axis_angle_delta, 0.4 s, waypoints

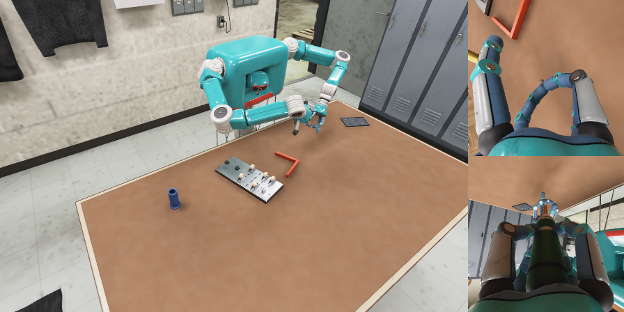R 468 -44 245, -21 73 -65, -88 14 45, 27, tips 0 -21 122, 22 0 122, 0 19 123, -19 0 122. L 416 114 97, 16 -62 -76, -99 -8 -14, 0, tips 0 6 111, 75 0 122, 0 -5 111, -75 0 122. Base. Camera 1071 -954 895, -60 48 -65, 63 78 0

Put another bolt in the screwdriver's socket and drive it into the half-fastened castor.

right position: -0.1 0.0 0.2; rotation: 0.22 -0.70 0.68 5.0; gripper: 1.3; thumb: 0.0 3.1 -2.1; index: -4.3 -0.1 -3.7; middle: 0.0 -4.3 -3.9; ring: 4.1 -0.1 -3.6
left position: 1.8 -3.5 3.2; rotation: 0.24 -0.24 0.94 0.1; gripper: 0.0; thumb: 0.0 -0.6 -0.4; index: 0.1 0.0 0.0; middle: 0.0 0.9 -0.8; ring: 0.0 0.0 0.0
base: 0.0 0.0 0.0
